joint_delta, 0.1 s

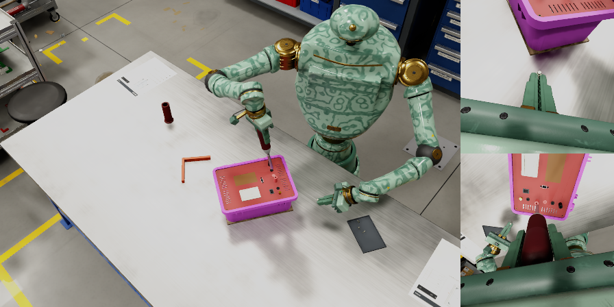R joints 89 51 -57 107 151 -136 -31, 450 -231 360, 0 20 -98, -64 -76 -15, 35. L joints 48 28 -59 86 107 -65 140, 480 13 85, 0 -78 -63, -100 0 0, 2. Torso joints 330. Base. Camera 1463 47 1521, -60 -24 -76, -31 95 -6

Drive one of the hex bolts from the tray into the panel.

R522430476485475521539487 L500500500501500500500498 B500500500
